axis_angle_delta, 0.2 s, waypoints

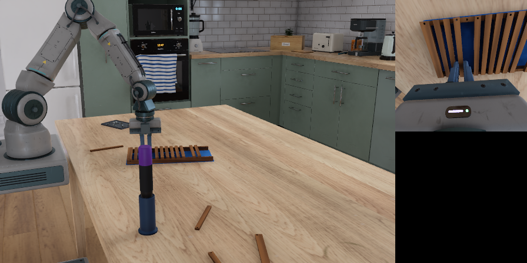R 450 -76 36, 0 0 -100, 96 -28 0, 10. Base. Camera 53 -1487 513, 38 89 -27, 92 -39 0

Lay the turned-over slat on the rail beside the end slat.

gripper: 2.5
